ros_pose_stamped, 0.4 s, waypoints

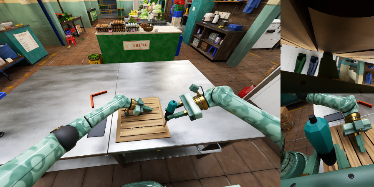R 399 -167 184, 3 86 -50, 100 -4 -1, 32. L 530 -111 39, -1 -87 -49, 100 -1 0, 0. Base. Head -6 45. Camera 169 -8 561, 70 -7 -71, -10 -100 0
right_pose: {position: {x: 0.3993, y: -0.1671, z: 0.1845}, orientation: {x: -0.625, y: -0.600, z: -0.358, w: 0.349}}
right_gripper: {position: 0.0320}
left_pose: {position: {x: 0.5295, y: -0.1112, z: 0.0389}, orientation: {x: 0.614, y: 0.609, z: -0.357, w: 0.354}}
left_gripper: {position: 0.0000}
base: {forward: 0.0000, left: 0.0000, turn_left: 0.000}
head: {pan: -0.099, tilt: 0.786}

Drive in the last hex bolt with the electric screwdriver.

right_pose: {position: {x: 0.3982, y: -0.1696, z: 0.1792}, orientation: {x: -0.625, y: -0.599, z: -0.358, w: 0.349}}
right_gripper: {position: 0.0219}
left_pose: {position: {x: 0.5298, y: -0.1105, z: 0.0364}, orientation: {x: 0.614, y: 0.610, z: -0.356, w: 0.352}}
base: {forward: 0.0000, left: -0.0001, turn_left: 0.000}
